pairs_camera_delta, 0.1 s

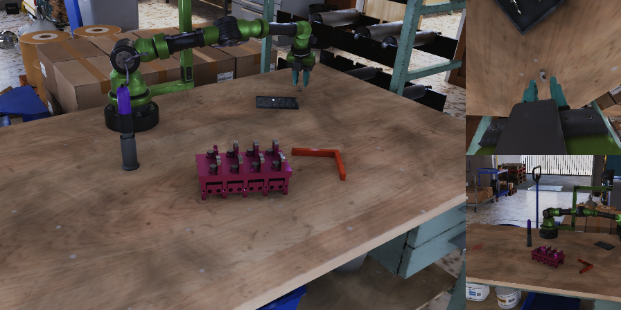R 256 -277 1701, 10 69 72, -91 -23 35, 28. Camera 631, 2 -87 -49

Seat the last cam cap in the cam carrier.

position x=+1 y=+6 z=+4
